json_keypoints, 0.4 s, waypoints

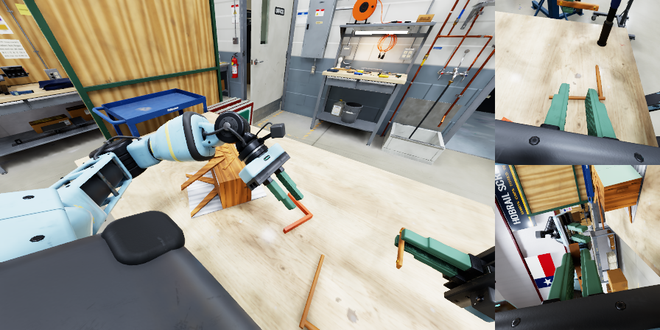R 468 -65 273, 0 100 0, 0 0 -100, 11. L 436 130 262, 0 -83 -55, -99 6 -9, 22. Base. Head 40 38. Camera 186 55 547, 61 50 -62, 64 -77 0
{"right": {"points": [467.3, -185.0, 273.0, 467.6, -65.0, 288.3, 467.7, -65.0, 257.8]}, "left": {"points": [436.3, 229.9, 328.4, 415.2, 131.3, 260.1, 456.9, 128.7, 263.8]}, "base": [0.0, 0.0, 0.000], "head": [0.690, 0.665]}

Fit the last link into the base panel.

{"right": {"points": [467.6, -185.4, 273.1, 468.0, -65.4, 287.1, 468.1, -65.4, 259.3]}, "left": {"points": [435.6, 208.1, 315.1, 417.6, 102.7, 256.8, 453.9, 94.3, 275.8]}, "base": [0.0, 0.1, 0.000]}
